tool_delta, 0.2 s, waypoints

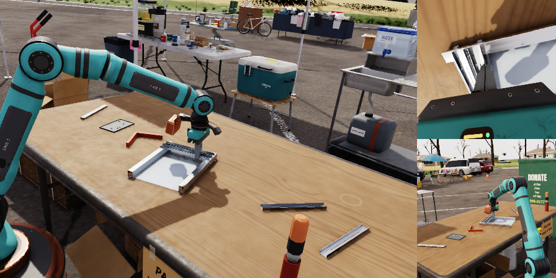R 5 620 1258, 1 100 3, -39 4 -92, 0. Base. Camera 659, 3 40 92, 100 -8 0

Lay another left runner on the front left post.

R500500504499500500501
